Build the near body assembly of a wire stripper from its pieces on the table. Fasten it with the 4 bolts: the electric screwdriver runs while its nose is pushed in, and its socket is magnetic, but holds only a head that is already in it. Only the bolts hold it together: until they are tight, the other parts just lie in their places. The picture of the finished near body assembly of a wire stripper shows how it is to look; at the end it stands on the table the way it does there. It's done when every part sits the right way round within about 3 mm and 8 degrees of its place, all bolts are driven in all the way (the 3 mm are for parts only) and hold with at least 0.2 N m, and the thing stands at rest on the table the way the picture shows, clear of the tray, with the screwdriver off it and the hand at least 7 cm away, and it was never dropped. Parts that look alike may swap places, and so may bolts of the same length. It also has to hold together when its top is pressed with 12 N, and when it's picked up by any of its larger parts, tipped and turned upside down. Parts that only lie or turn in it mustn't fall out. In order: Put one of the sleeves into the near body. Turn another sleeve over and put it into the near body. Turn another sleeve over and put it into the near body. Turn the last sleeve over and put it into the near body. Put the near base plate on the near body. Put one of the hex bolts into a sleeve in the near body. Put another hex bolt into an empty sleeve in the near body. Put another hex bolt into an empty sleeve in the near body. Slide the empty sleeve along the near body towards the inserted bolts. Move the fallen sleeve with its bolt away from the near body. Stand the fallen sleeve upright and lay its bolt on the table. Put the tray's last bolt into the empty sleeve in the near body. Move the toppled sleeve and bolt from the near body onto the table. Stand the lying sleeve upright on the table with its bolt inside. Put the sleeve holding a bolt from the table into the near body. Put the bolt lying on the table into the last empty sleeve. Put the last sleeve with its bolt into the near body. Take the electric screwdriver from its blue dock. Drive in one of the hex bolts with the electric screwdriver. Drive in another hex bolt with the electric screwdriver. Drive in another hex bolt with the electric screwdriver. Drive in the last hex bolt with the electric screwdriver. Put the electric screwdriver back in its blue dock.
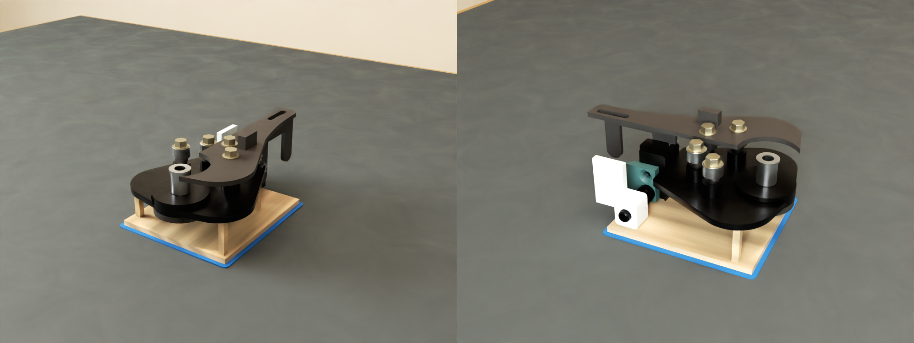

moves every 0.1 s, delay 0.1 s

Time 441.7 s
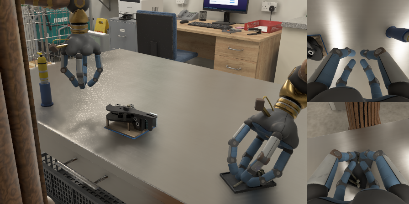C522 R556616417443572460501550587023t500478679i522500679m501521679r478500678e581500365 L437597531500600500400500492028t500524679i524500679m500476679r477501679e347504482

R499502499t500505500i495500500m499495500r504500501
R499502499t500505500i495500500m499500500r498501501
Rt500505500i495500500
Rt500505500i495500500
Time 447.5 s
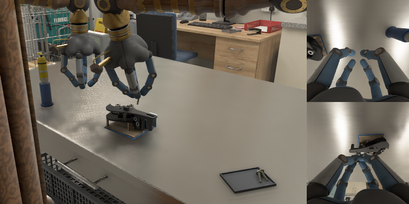C522 R484584478524593530486473595006t500491679i511502680m501517678r482499678e563508418 L437597531500600500400500492028t500524679i524500679m500476679r477501679e348504482

R464505528513496488500
R473510521510496491500
R484517512506498495500
R493520505
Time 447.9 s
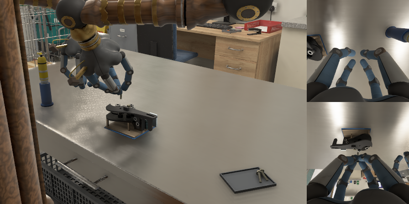C522 R472588488533584544478462590006t500491679i511502680m501517678r482499678e548514431 L437597531500600500400500492028t500524679i524500679m500476679r477501679e348504482

R498520500
R500513498
hold
hold
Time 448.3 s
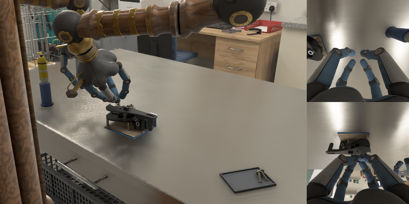C522 R471594488534583544478461590006t500491679i511502680m501517678r482499678e546516430 L437597531500600500400500492028t500524679i524500679m500476679r477501679e348504482

hold
hold
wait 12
R501501499501500498500
R502503499503500496500
